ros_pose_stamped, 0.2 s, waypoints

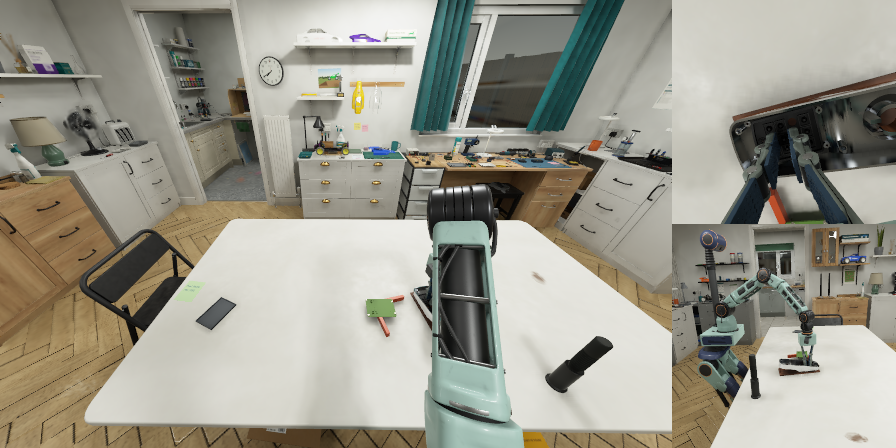R 565 -211 44, 1 0 -100, -98 -20 -1, 15. Base. Head 1 33. Camera 9 136 726, 84 1 -54, 1 -100 0
pose: {position: {x: 0.5647, y: -0.2114, z: 0.0443}, orientation: {x: -0.773, y: 0.634, z: -0.002, w: 0.004}}
gripper: {position: 0.0147}
base: {forward: 0.0000, left: 0.0000, turn_left: 0.000}
head: {pan: 0.015, tilt: 0.574}

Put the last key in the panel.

pose: {position: {x: 0.5647, y: -0.2114, z: 0.0403}, orientation: {x: -0.773, y: 0.634, z: -0.002, w: 0.004}}
gripper: {position: 0.0097}
base: {forward: 0.0000, left: -0.0005, turn_left: 0.000}
head: {pan: 0.015, tilt: 0.573}
